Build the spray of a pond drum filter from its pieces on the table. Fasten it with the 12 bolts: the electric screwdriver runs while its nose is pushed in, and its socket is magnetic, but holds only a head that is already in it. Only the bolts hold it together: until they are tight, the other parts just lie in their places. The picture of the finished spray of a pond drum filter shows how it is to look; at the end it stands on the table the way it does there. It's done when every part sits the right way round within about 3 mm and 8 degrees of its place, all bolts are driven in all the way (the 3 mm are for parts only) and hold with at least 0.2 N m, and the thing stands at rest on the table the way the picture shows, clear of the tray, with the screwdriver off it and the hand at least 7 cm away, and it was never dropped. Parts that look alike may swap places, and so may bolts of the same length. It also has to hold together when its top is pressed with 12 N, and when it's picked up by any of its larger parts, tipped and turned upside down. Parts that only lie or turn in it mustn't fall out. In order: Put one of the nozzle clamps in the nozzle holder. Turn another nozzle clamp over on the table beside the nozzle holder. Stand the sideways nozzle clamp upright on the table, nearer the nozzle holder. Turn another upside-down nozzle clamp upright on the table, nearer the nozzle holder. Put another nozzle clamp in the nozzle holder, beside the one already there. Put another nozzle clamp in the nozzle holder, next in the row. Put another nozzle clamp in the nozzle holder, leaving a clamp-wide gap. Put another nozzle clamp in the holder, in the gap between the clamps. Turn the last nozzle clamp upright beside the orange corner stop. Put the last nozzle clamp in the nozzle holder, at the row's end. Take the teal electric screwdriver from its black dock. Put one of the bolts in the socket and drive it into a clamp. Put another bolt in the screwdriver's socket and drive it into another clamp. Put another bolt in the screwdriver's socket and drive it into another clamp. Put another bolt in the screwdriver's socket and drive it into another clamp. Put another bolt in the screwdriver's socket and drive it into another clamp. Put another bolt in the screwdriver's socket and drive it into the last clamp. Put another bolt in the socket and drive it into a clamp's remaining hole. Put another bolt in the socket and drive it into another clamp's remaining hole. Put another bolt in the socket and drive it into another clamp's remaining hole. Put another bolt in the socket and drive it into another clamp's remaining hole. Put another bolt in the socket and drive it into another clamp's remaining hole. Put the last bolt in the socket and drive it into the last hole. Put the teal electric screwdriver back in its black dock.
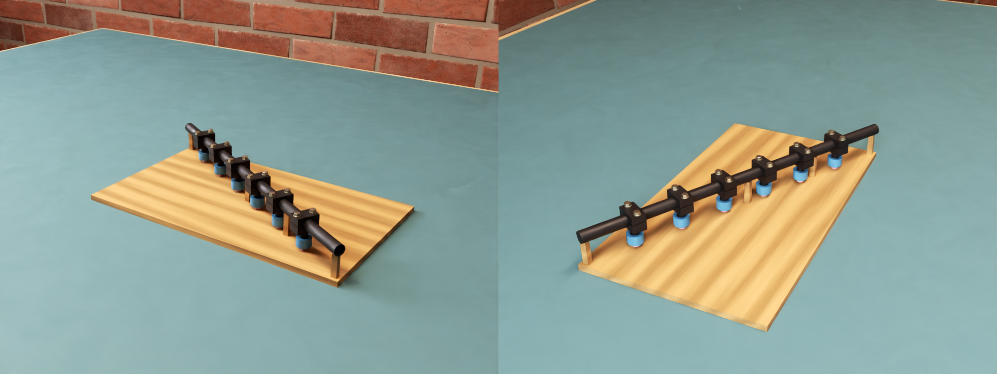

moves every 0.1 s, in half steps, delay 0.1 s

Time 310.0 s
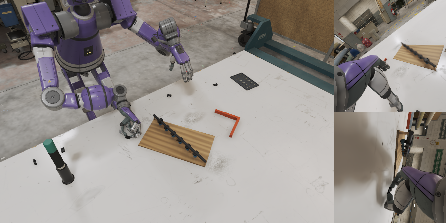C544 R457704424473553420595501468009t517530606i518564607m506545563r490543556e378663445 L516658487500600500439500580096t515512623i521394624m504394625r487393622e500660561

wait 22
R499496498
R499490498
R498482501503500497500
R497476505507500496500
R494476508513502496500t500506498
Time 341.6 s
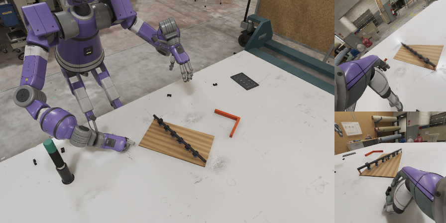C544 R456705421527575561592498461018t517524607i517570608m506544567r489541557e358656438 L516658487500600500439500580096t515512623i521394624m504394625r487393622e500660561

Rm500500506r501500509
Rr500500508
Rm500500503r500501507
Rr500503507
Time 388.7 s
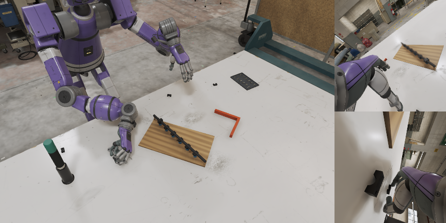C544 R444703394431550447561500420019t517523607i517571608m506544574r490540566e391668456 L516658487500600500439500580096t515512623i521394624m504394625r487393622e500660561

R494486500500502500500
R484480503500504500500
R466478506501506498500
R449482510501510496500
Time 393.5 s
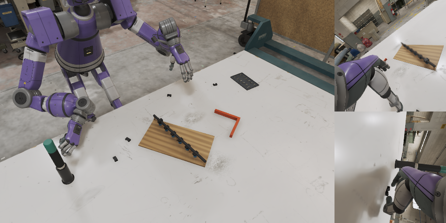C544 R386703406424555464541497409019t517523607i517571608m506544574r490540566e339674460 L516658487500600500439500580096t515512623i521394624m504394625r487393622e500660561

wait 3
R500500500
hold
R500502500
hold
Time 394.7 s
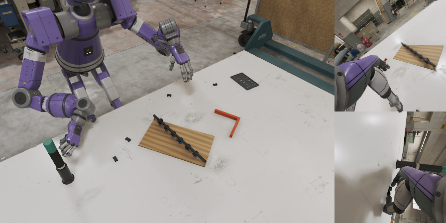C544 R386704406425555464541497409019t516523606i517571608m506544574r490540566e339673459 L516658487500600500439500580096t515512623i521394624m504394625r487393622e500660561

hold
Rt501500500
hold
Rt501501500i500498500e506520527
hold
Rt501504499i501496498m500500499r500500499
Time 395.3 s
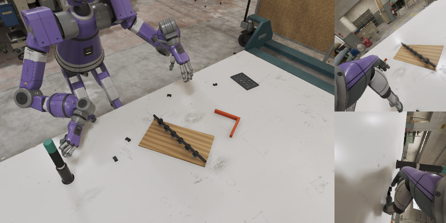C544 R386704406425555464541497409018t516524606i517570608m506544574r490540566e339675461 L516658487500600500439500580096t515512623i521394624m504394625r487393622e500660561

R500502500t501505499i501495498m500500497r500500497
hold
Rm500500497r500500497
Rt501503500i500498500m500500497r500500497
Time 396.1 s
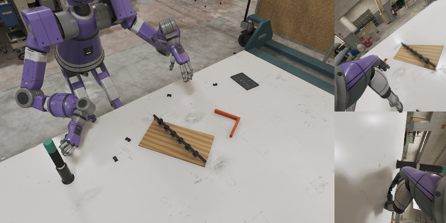C544 R386704406425555464541497409010t516529606i518564607m506544567r490541559e339676463 L516658487500600500439500580096t515512623i521394624m504394625r487393622e500660561

Rt501504499m500500497r500501498
Ri501496499m500500497r500501498
Rm500501498
Rr500501499
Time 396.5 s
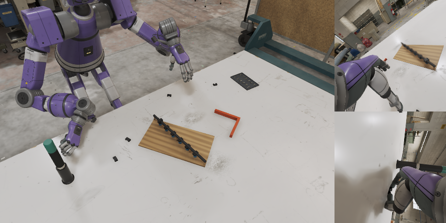C544 R386704406425555464541497409009t516530606i518564607m506544563r490542556e339676463 L516658487500600500439500580096t515512623i521394624m504394625r487393622e500660561

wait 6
R499500498
R499494498
R500488500
R501478504503498497500
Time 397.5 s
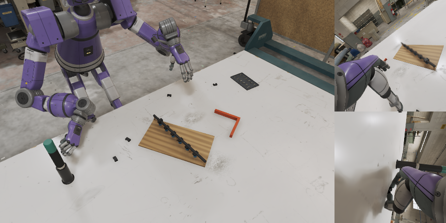C544 R386703406425555464541497409010t517530606i518564607m506545563r490543556e339676463 L516658487500600500439500580096t515512623i521394624m504394625r487393622e500660561

R503474510506496492500
R504478513512494484500
R503486518517492480500
R505490522520488475500
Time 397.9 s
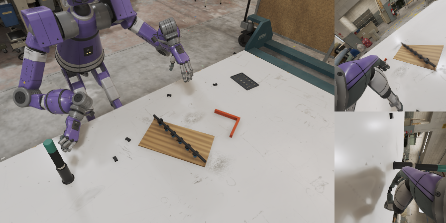C544 R387699408431563465544499410010t517530606i518564607m506545563r490543556e337675463 L516658487500600500439500580096t515512623i521394624m504394625r487393622e500660561

R506494525521486473500i500495498
R505498524521486473500
R505498524521486473500
R505498524523488472500e459482508
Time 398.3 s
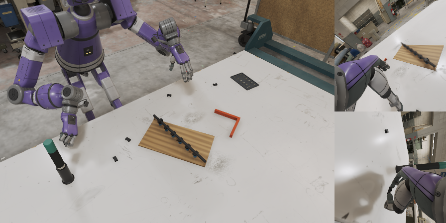C544 R389699414448580470553503415010t517530606i518564607m506545563r490543556e330673465 L516658487500600500439500580096t515512623i521394624m504394625r487393622e500660561

R506498525522488470500
R508498525522486470500
R507498523523486472500
R505498524523486472500
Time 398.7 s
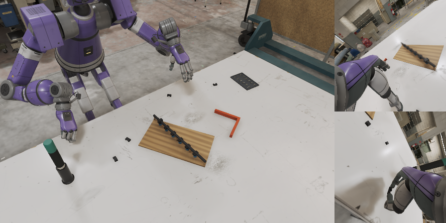C544 R391699419469593480562504422010t517530606i518564607m506545563r490543556e321669468 L516658487500600500439500580096t515512623i521394624m504394625r487393622e500660561

R507498523520486471500
R507498523520486471500
R512500519523486472500
R521502513526486475500
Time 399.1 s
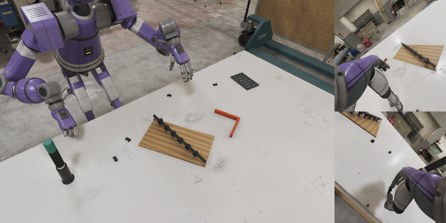C544 R393699425490599493571502429010t517530606i518564607m506545563r490543556e313665472 L516658487500600500439500580096t515512623i521394624m504394625r487393622e500660561

R532502503526486477500
R548502494527484479500
R559502488527482479500
R564502484528482481500
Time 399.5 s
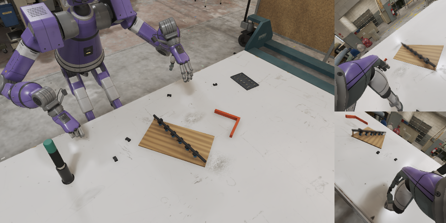C544 R402699426506599513579503438010t517530606i518564607m506545563r490543556e314664469 L516658487500600500439500580096t515512623i521394624m504394625r487393622e500660561

R566502484528482481500
R566502482528480481500
R566504484528480481500
R564504484526482482500
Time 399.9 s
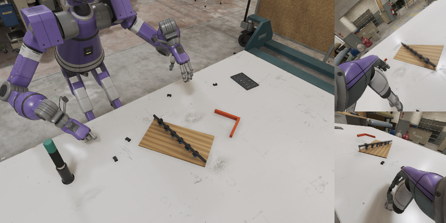C544 R416700423515593534587503451010t517530606i518564607m506545563r490543556e325667460 L516658487500600500439500580096t515512623i521394624m504394625r487393622e500660561

R559506488524484484500
R545510490519488488500
R531516493512492492500
R516520497
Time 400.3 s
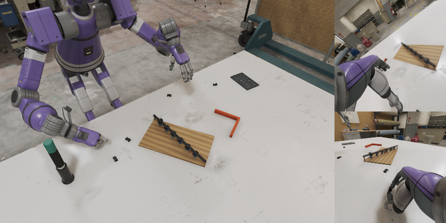C544 R428701421520584551592501461010t517530606i518564607m506545563r490543556e340670454 L516658487500600500439500580096t515512623i521394624m504394625r487393622e500660561

R506520498501500498500
R500516500t500504499
R500510500
hold
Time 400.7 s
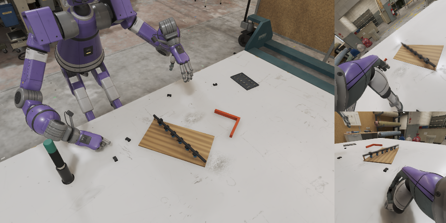C544 R429705421521583552592500461010t517530606i518564607m506545563r490543556e343671454 L516658487500600500439500580096t515512623i521394624m504394625r487393622e500660561

hold
Ri501496498
Rt499504498
hold
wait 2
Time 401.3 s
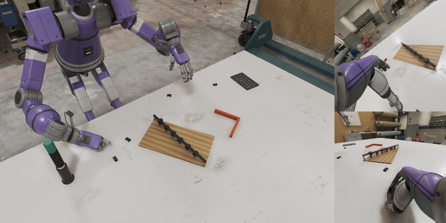C544 R429705421521583552592500461010t517530606i518564607m506545563r490543556e343671455 L516658487500600500439500580096t515512623i521394624m504394625r487393622e500660561

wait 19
Rt500502499i500497499
Rt500501500i500499500
Rt500499500i500501500
Rt500498500i500502500
Rt500497500i500503500
Rt500497501i500503500
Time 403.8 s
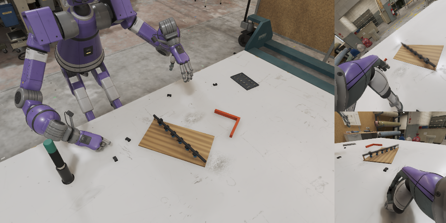C544 R429705421521583552592500461011t517529606i518565607m506545563r490543556e343671455 L516658487500600500439500580096t515512623i521394624m504394625r487393622e500660561

Rt499495500i499504500m500499504r500499503
Rm500499506r500498506
Rt500498499m500500506r500497507
Rm500500506r500498506
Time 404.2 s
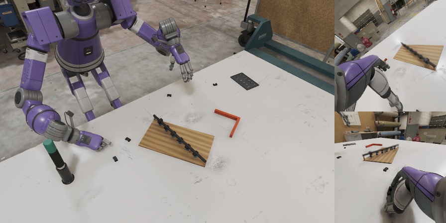C544 R429705421521583552592500461018t516524606i517569607m506544566r490542559e343671455 L516658487500600500439500580096t515512623i521394624m504394625r487393622e500660561

Rm500500505r500499504
hold
Rm500500502
Rr500500501
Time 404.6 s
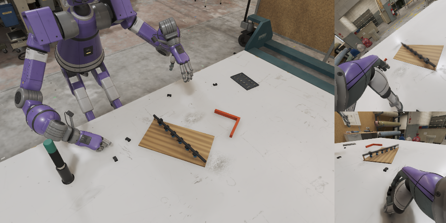C544 R429705421521583552592500461019t517523606i517570607m506544574r490540566e343671455 L516658487500600500439500580096t515512623i521394624m504394625r487393622e500660561

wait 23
R500494500
R500484500
R500464500495502504500
R500446500490506507500
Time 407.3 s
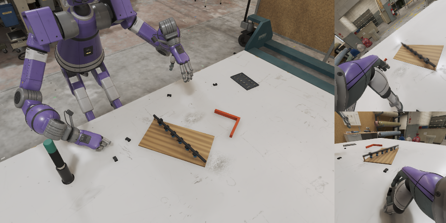C544 R429703421521583552592501461019t517523606i517570607m506544574r490540566e343671454 L516658487500600500439500580096t515512623i521394624m504394625r487393622e500660561

R500428500483512512500
R500416500479516513500
R501408502474518516500
R501406502472518519500e505470469
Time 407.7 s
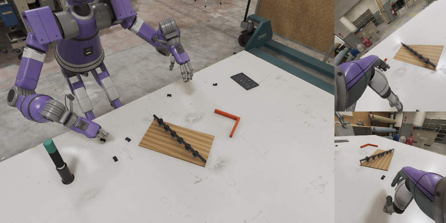C544 R429687420518591538588503453019t517523606i517570607m506544574r490540566e339666451 L516658487500600500439500580096t515512623i521394624m504394625r487393622e500660561

R501404502472518519500
R501406504474518516500
R501410504472518517500
R501416502472516519500
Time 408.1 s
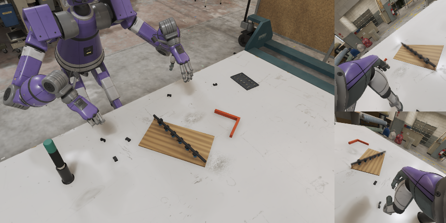C544 R429668420509598516580502440019t517523606i517570607m506544574r490540566e342660444 L516658487500600500439500580096t515512623i521394624m504394625r487393622e500660561

R502440501472512519500
R502466501470506520500
R502504501470498520500
R502532501470492520500
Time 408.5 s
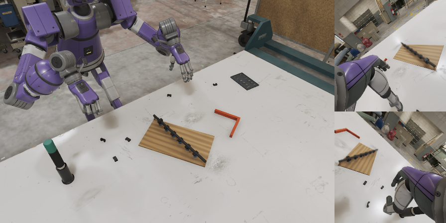C544 R428657419496600494575500434019t517523606i517570607m506544574r490540566e350652436 L516658487500600500439500580096t515512623i521394624m504394625r487393622e500660561

R501548504470490520500
R501556504469490520500
R502556501469488520500
R502556501470488520500
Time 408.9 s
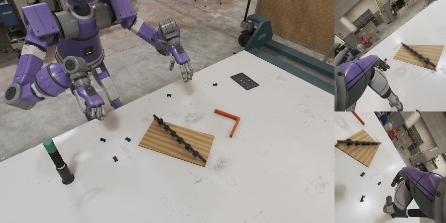C544 R428667419482594472580497440019t517523606i517570607m506544574r490540566e350653437 L516658487500600500439500580096t515512623i521394624m504394625r487393622e500660561

R501556504470488520500
R502556506470488518500
R501556504468488518500
R501560502469490520500
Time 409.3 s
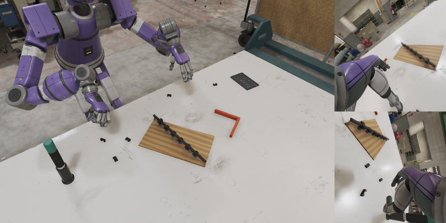C544 R428678419473582450585496448019t517523606i517570607m506544574r490540566e349657440 L516658487500600500439500580096t515512623i521394624m504394625r487393622e500660561

R502558501469490520500
R501556502470488520500
R501552502472488519500e502512508
R498548501476490516500
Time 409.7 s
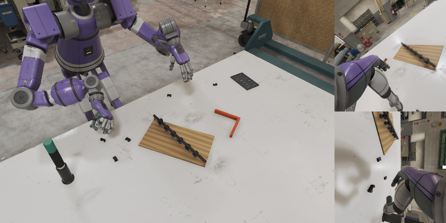C544 R428690418467565431590499456019t517523606i517570607m506544574r490540566e350661443 L516658487500600500439500580096t515512623i521394624m504394625r487393622e500660561

R500534500481494512500
R500522500488496508500
R500510500
hold
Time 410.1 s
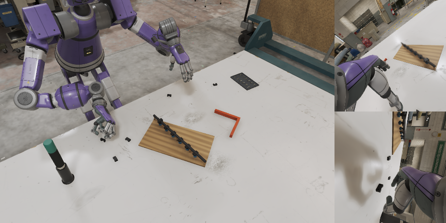C544 R428696418465553422592501460019t517523606i517570607m506544574r490540566e351663444 L516658487500600500439500580096t515512623i521394624m504394625r487393622e500660561

hold
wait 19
R500502500
R501510502
R501520502
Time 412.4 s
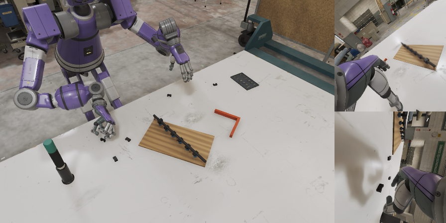C544 R428696418466553422592501460019t517523606i517570607m506544574r490540566e350663444 L516658487500600500439500580096t515512623i521394624m504394625r487393622e500660561

R499528502500502500500
R499530502
R500524500
R500518500
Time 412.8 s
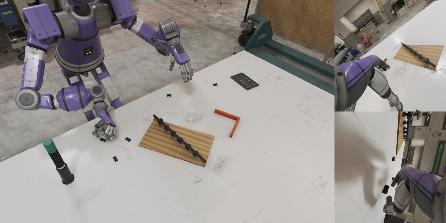C544 R428701418465553423591501459019t517523606i517570607m506544574r490540566e351665446 L516658487500600500439500580096t515512623i521394624m504394625r487393622e500660561

hold
hold
hold
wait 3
R500502500
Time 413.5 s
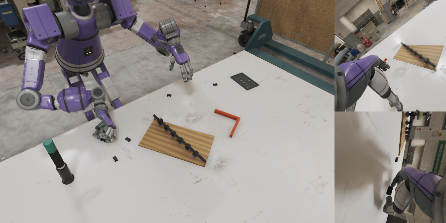C544 R428703418465553423591501459019t517523606i517570607m506544574r490540566e351666447 L516658487500600500439500580096t515512623i521394624m504394625r487393622e500660561

hold
hold
R500502500
hold
hold
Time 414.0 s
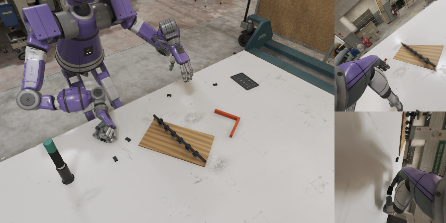C544 R428704418465553423591501459019t517523606i517570607m506544574r490540566e351666447 L516658487500600500439500580096t515512623i521394624m504394625r487393622e500660561

hold
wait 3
Re489528531
hold
Rt500503500i500497500m500500499r500501499
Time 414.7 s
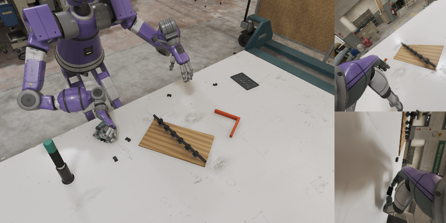C544 R428704418465553423591501459019t517523606i517570607m506544574r490540566e350668449 L516658487500600500439500580096t515512623i521394624m504394625r487393622e500660561

Rt501505499i501495499m500500497r500500497
Rt501506499i501494499
Rt501506499i501495499m500500497r500500497
Rm500500497r500500497
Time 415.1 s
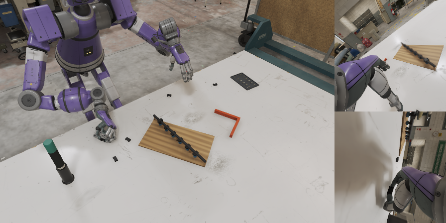C544 R428704418465553423591501459011t517528605i518565606m506544571r490540563e350670451 L516658487500600500439500580096t515512623i521394624m504394625r487393622e500660561

Rt500504499i500497499m500500497
Rt500504499i500496499m500500497r500501497
Rt500505499i500495499m500500497
Ri501494499m500500497r500501497
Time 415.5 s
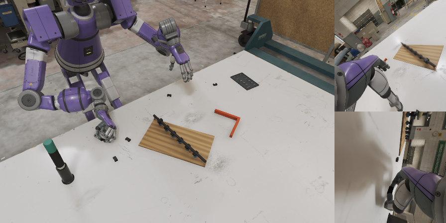C544 R428704418465553423591501459009t517530605i518564607m506544567r490541560e349670451 L516658487500600500439500580096t515512623i521394624m504394625r487393622e500660561

Rt501505498i501494498m500500497r500501497
Rt501506498
Rm500501498r500501499
Rr500501499
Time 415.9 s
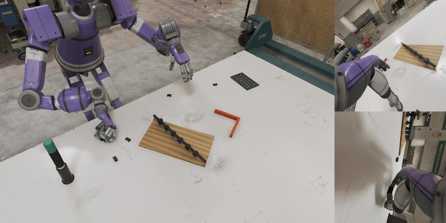C544 R428704418465553423591501459009t518530606i518564607m507544564r490542556e350670451 L516658487500600500439500580096t515512623i521394624m504394625r487393622e500660561

hold
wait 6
R500494500
R500486500
R499478498503500497500i501494497
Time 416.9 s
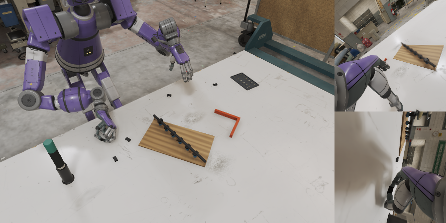C544 R428703419465553423591501459009t518531606i518564607m506545563r490543556e350670451 L516658487500600500439500580096t515512623i521394624m504394625r487393622e500660561

R500476500508502493500
R500480500513506488500
R500486500518506484500
R500492500524508482500
